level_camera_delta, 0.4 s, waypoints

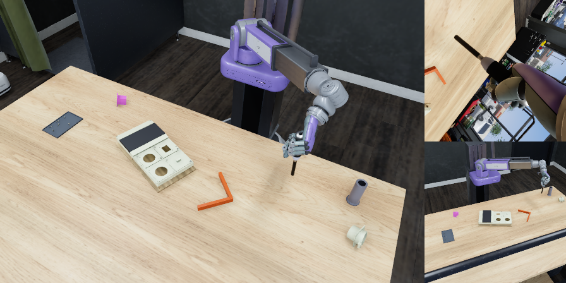R 208 732 697, -93 36 -7, 21 37 -90, 0, tips 35 65 102, 19 31 74, 5 29 74, -8 27 70, -18 29 65. Base. Camera 1021, 1 71 71, 100 -1 0

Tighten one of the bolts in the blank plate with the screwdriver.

R407502522504515498500t498504498i501500478m501500499r500500499l503500498
